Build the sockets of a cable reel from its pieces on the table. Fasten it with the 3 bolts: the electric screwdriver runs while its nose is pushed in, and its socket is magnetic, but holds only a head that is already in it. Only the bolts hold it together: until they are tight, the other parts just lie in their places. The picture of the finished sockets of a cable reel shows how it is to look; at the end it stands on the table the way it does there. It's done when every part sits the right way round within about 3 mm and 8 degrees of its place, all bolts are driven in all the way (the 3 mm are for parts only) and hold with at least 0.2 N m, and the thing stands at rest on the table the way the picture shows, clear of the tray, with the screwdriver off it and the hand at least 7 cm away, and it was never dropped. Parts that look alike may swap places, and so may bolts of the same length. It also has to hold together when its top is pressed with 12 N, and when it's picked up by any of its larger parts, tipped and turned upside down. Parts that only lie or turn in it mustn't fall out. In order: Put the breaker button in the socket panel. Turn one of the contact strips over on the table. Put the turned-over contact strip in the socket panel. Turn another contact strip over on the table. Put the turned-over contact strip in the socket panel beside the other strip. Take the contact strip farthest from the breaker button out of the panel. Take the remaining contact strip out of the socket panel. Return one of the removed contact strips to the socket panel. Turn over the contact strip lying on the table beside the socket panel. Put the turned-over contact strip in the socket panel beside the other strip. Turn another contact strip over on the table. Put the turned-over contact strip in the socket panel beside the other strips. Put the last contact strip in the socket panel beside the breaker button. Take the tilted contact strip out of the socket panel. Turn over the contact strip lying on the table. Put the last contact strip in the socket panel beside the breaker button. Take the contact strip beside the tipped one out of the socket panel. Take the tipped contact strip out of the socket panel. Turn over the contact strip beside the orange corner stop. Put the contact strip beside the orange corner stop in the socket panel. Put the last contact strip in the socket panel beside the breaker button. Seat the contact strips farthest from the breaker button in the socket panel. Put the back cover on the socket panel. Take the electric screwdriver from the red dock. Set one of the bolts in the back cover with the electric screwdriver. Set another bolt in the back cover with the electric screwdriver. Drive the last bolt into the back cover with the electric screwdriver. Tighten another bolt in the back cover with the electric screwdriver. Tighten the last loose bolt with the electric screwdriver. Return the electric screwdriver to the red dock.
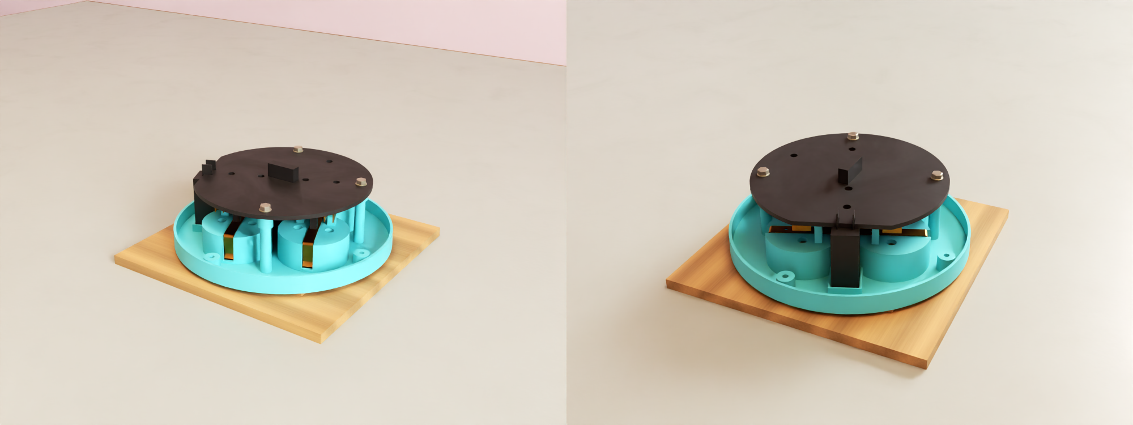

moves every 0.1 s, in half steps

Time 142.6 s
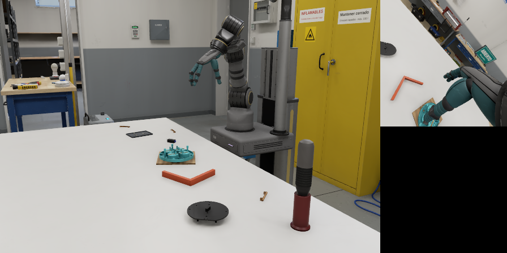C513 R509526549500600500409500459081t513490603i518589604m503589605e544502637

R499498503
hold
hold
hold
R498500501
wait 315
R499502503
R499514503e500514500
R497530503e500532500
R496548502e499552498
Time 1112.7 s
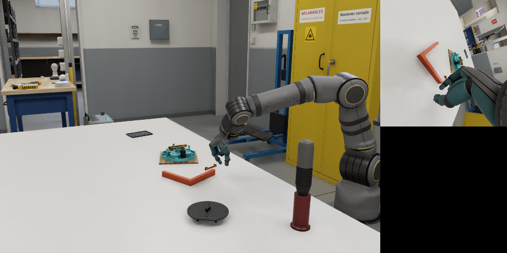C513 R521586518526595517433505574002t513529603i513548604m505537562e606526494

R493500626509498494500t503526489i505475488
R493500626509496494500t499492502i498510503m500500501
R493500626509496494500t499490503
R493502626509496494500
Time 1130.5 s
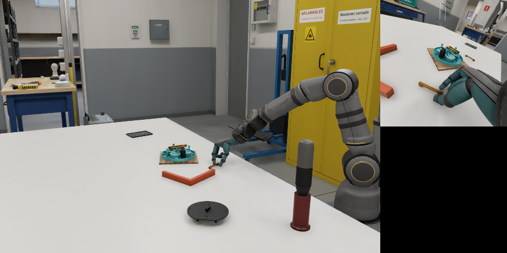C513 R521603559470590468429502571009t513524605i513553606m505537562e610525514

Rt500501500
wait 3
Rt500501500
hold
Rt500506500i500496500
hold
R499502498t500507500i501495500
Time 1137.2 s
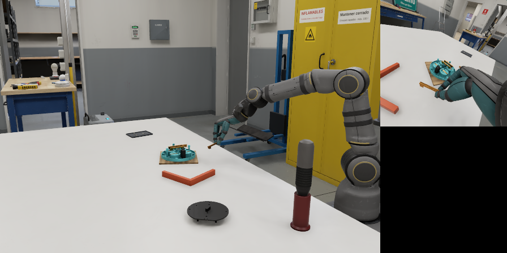C513 R521582558470590469429501571000t514533605i514546606m505537555e617523511

hold
hold
Ri501491497
hold
hold
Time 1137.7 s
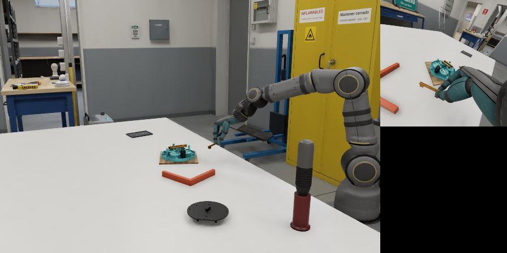C513 R521582558470590469429501571000t514532605i514546606m505537555e617523511

hold
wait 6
Rt500508498
hold
hold
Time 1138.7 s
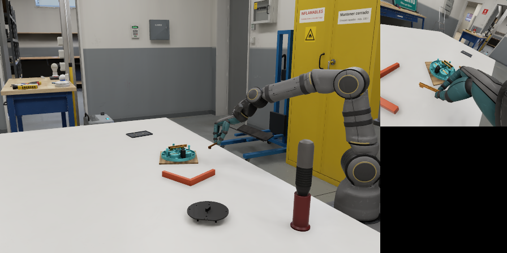C513 R521582558470590469429501571000t513532605i514546606m505537555e617523511

hold
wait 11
Rt501509497
hold
hold
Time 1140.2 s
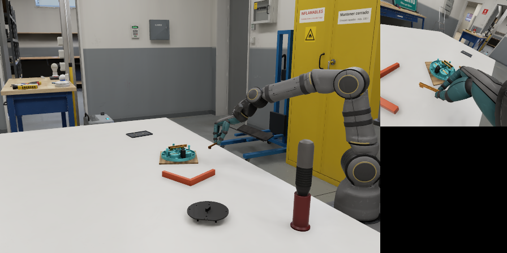C513 R521582558470590469429501571000t513533605i514546606m505537555e617523511

hold
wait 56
B499498500
Rt501508498 B497492500
B494482500
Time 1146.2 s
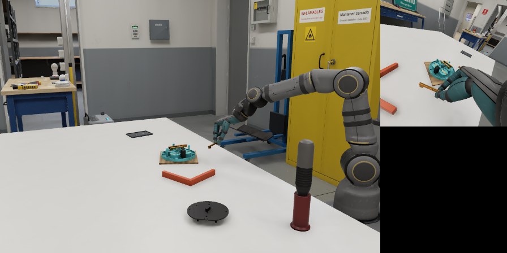C513 R520582560470590469429501571000t513532605i514546606m505537555e617523512

R499500503 B490470499
B487459499
Rt501508497 B484451499
B481444499
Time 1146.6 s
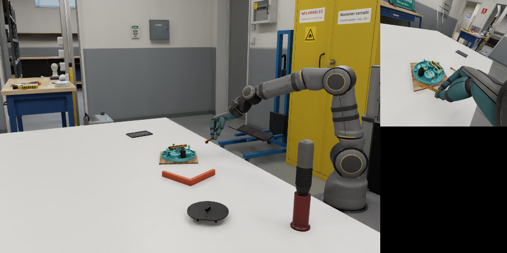C513 R519582579470590469429501571000t513532605i514546606m505537555e615523528

B479439499
B478436499
B478435499
B479436499
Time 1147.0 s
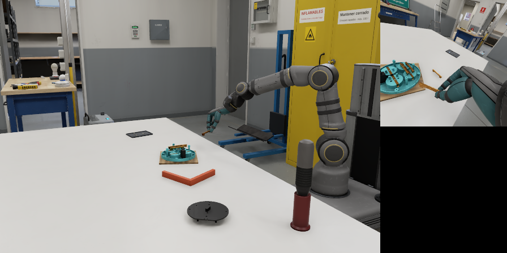C513 R516582608469590469430501571000t513532605i514546606m505537555e613523556

B480439499
B481444499
B483451499
B486460499
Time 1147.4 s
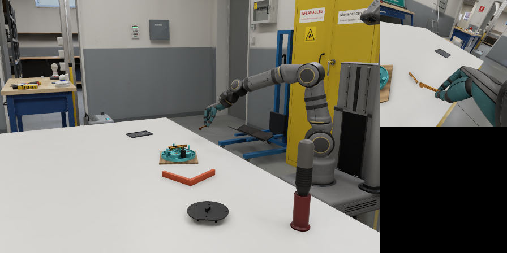C513 R514582632469590469430501571000t513532605i514546606m505537555e611523581

B490471499
B494482500
hold
hold
